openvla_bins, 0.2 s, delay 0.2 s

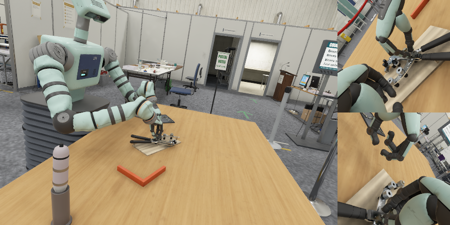R -62 117 935, -3 94 34, 67 -23 71, 0, tips 13 34 104, 20 47 105, 5 46 105. L -80 65 1036, -14 94 31, -74 -31 60, 4, tips 14 -27 90, 15 -52 92, 5 -36 62. Base. Camera 449, 14 -94 -30

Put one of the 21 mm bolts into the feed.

128 129 128 128 128 128 0 128 129 128 128 128 128 128 128 128 128 128 128 128 128 128 13 128 128 128 128 128 128 128 128 128 128 128 128
